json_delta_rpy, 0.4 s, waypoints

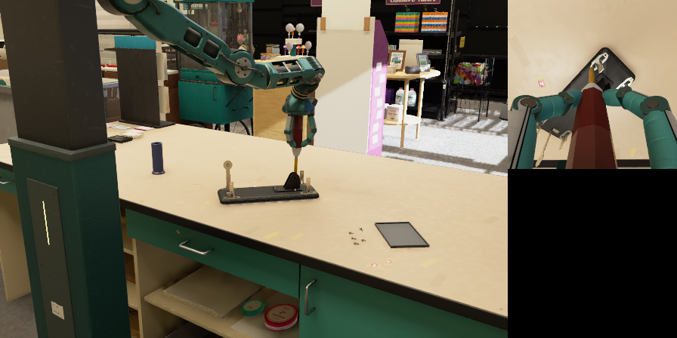R 626 -123 160, -4 1 -100, -52 -86 2, 24, tips 0 -21 151, 18 11 151, -16 9 151. Base. Camera -717 -969 543, 76 58 -28, 60 -80 -1

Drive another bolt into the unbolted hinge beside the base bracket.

{"arm": {"position": {"x": -1.4, "y": 1.5, "z": -3.1}, "rotation": {"roll": -0.1, "pitch": 0.2, "yaw": 0.0}, "grip": 0.06, "thumb": {"thumb_x": -1.0, "thumb_y": 26.0, "thumb_z": -14.0}, "index": {"index_x": -19.0, "index_y": -24.0, "index_z": -16.0}, "middle": {"middle_x": 16.0, "middle_y": -21.0, "middle_z": -13.7}}}
